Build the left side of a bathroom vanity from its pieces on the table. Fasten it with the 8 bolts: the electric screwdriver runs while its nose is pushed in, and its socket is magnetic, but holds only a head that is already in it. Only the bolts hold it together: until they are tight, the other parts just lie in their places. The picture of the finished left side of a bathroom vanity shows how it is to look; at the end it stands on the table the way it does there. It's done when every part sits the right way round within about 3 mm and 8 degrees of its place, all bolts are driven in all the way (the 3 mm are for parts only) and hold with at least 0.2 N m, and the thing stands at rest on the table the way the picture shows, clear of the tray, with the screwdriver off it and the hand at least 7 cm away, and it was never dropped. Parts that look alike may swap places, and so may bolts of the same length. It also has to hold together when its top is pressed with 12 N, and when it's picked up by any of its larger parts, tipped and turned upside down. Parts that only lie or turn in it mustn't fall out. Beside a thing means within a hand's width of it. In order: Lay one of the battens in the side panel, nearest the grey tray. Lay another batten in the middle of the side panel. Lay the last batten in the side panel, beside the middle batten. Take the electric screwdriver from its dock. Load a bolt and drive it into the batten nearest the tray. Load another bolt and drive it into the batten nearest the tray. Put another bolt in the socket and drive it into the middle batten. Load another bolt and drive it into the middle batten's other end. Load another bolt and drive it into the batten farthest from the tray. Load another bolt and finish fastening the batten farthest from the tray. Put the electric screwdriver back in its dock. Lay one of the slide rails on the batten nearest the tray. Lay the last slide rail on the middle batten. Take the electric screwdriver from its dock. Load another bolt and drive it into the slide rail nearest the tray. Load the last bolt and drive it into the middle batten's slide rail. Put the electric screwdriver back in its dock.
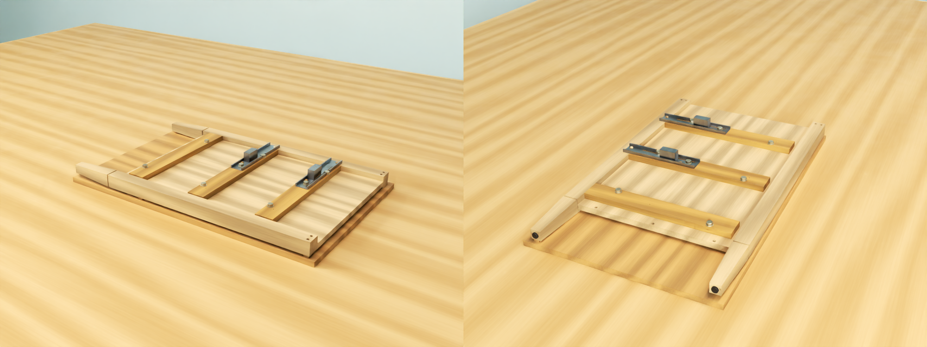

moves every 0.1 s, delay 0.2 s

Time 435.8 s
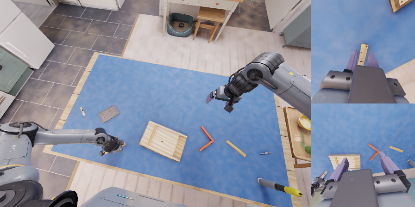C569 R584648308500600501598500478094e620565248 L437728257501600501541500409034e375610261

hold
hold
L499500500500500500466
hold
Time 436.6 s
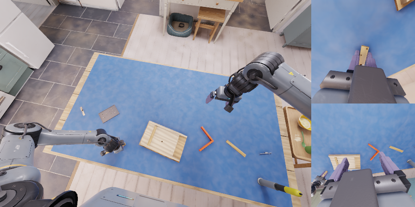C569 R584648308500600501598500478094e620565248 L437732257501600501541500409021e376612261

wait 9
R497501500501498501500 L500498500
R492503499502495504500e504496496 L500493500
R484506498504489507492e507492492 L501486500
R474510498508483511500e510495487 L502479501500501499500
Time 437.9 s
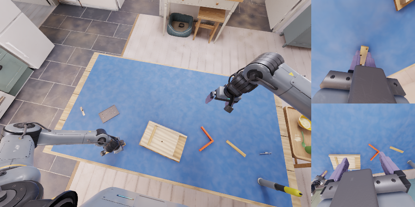C569 R583649308499600502598502480094e621565247 L437731257501600501541500409020e376612261

R467513496511479514486 L504475503498503497500
R464512498513477514500 L510473508496507492500
R464514498515476514493 L518475512495511487500
R463513497517476514500 L523477516493515482500
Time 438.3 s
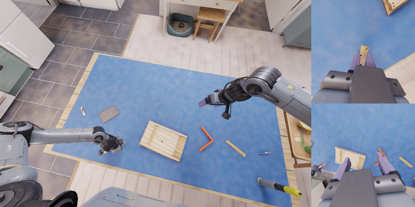C569 R571654307480597511598519508080e624565242 L439722258505600499538497407020e373608261

R464513495518477513494e509516482 L527478519493518478500
R464511496520479512500 L528477520494518477500
R465511496521480511493 L528476520496517476500
R465512496522480510500 L529476520497517476500
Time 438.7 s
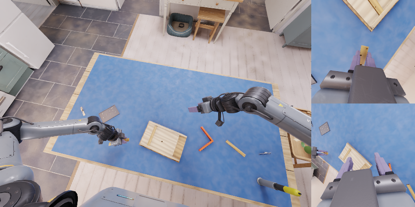C569 R555661306456587523582529548067e630574236 L450712265531594486512481402020e371601262

R465511497524481510494 L528476520498516475500
R466511497525483510500 L528475519499514474500
R466510497526485509494e496524498 L527475518500513474500
R466510497527486508500 L527474519502512473500e511506513
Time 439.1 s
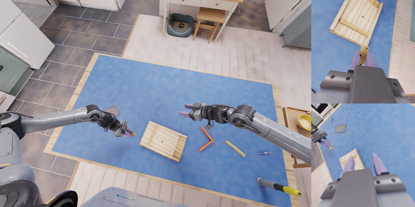C569 R539666304435568533559518578054e631583231 L463702274558576471479480404020e372600265

R466510496528487507494 L527474520503511473500
R465510494529488507500 L525474521503510473500
R466511494529490507494 L524474521504509472500
R467511495529493507500 L524472521505507471500
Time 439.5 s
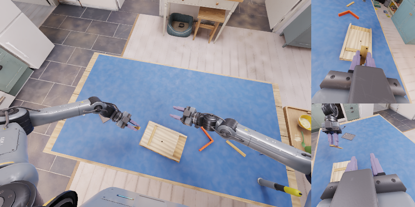C569 R523669303421545541541489591042e626592231 L474688283577550460456497410020e376600271

R472509496525495505500 L524472521505505471500
R480507497518497503500 L525472521505503471500
R489504499511498502500 L525473521505502472500
L522475519505501473500
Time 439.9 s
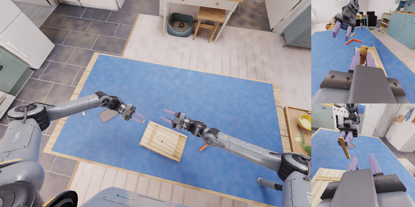C569 R510673301413521545533457584036e618607232 L485676292587516454451525416020e385605277

R499501500501500501503 L518478517505499477500
R500500500 L513485511503499483500
L507492506501499490500
R500500501500500500497 L503497503
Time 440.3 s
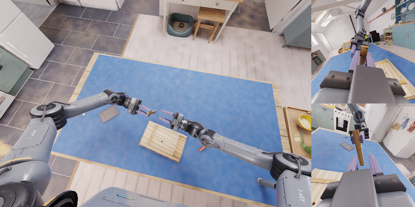C569 R508674300412516545533452581036e615611233 L493665300587487453464547420020e396612280

R500500500
L499500500500500500500
L500500500
hold
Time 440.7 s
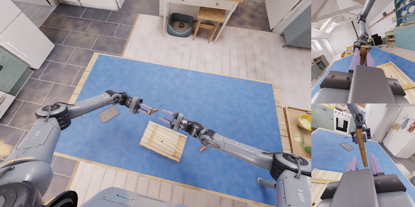C569 R508673300412516545533452581039e615611233 L494664301587482454467550420020e399614280

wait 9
R499500501
R496501502e497500506
R491501504
R485501507500501500500
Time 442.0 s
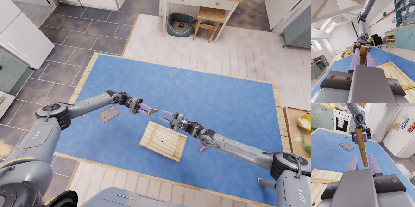C569 R508673301412516545533452581034e615611233 L494664301587482454467550420020e399614280

R482502509
R482503509
R485502508
R490502505
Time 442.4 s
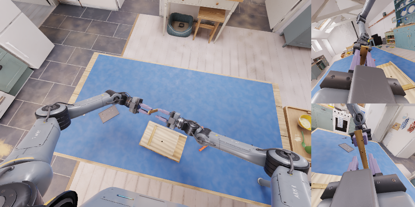C569 R502674303412516546534452581034e611613236 L494664301587482454467550420020e399614280

R494501503
hold
hold
R500500500500500499466
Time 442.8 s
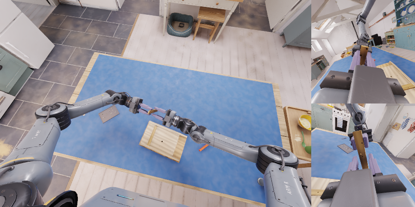C569 R497675306413516546534452581034e607615239 L494664301587482454467550420020e399614280

hold
hold
hold
hold
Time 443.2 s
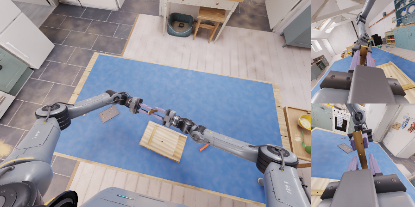C569 R497675306413516546533452581029e607615239 L494664301587482454467550420020e399614280

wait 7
L500500500500500500516
hold
hold
hold
hold
hold
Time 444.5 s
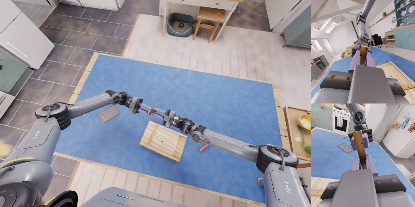C569 R497675306413517546533452581020e607615239 L494664301587482454467550420024e399614280

L499501500
L495501503
L490502507
L481504511
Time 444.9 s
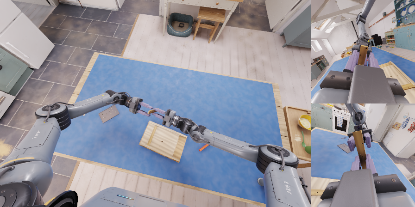C569 R497675306413516546533452581020e607615239 L494664301587482454467550420036e399614280

R501501499501500499500 L473506513
R501505496501499495500 L471506515
R502511491502498490500 L474505515
R504518486503497482500 L481503511
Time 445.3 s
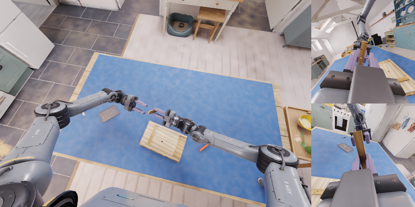C569 R497675306413518546532450581020e607615239 L484666306587482454467550420036e399613281

R506525481504495474500e506480512 L488502506
R507527478504493471500 L495501503
R508527478504491471500
R509528476503489471500
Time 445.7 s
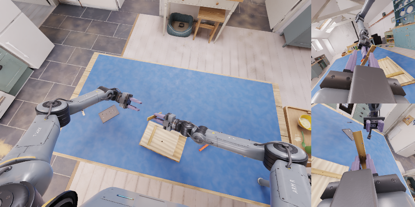C569 R499684299419542542510440579020e609609242 L477667311587482454467550420036e400611283

R510528476502488471500e490484522
R509527476501487472500
R510526476499486472500
R510525475498485473500
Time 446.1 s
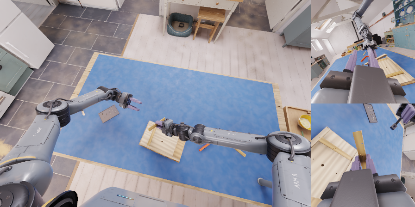C569 R504697288438572532470440574020e608602249 L477667311587482453467550420036e401611283

R510525475497484474500e465492528
R510525475495482474500
R509524477494482475500
R509525477493483476500e456514513
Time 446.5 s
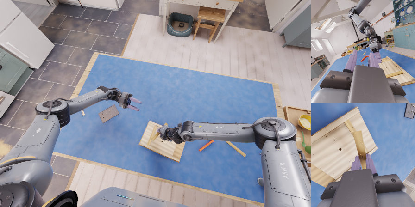C569 R509708277466592518432462563020e597598260 L477667311587482453467550420036e401611283

R508525477492484479500
R505524482493488485500
R503523490496492490500
R502518495e486514495
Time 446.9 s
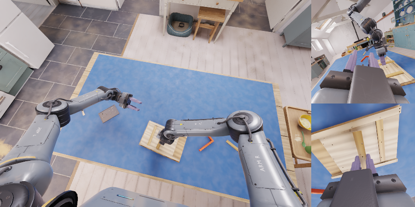C569 R513718267495600503411494545020e578601267 L477667311587482453467550420036e401611283

R500512498499499499500
hold
R499502500
hold
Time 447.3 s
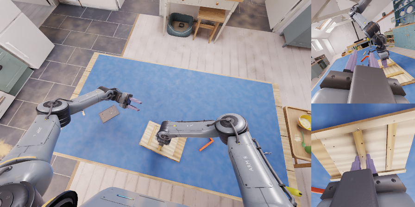C569 R514726266502600500408501540020e570607266 L477668311587482453467550420036e401612283

hold
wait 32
R501501500
R501503500
R501503500
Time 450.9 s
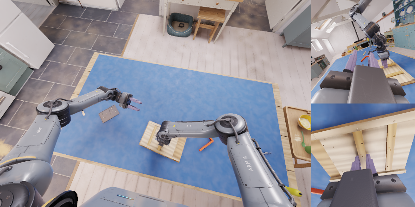C569 R514726266501600500408501540020e570607266 L477668311587482453467550420036e401612283

hold
R501502500
R501503499
R499502500
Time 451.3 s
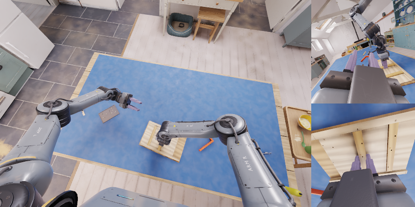C569 R514727266501600500408501540020e570608266 L477668311587482453467550420036e401612283

hold
R499501499
R500501498
hold
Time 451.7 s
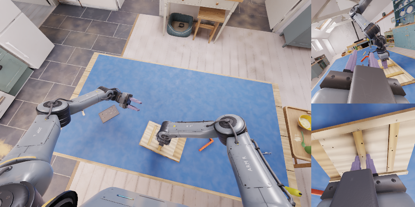C569 R514727266502600500408502540020e570608266 L477668311587482453467550420036e401612283

R501501500
hold
R500500502
R499500501
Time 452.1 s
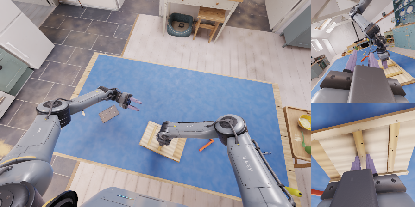C569 R514728265501600500408501540020e570608265 L477668311587482453467550420036e401612283

R499500500
hold
R500501500
hold
hold
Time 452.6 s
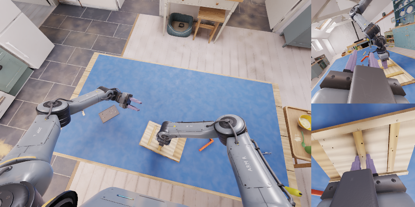C569 R514728265502600500408501540020e570608265 L477668311587482453467550420036e401612283

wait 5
R500501500
R500502499
R499502498
R499502499
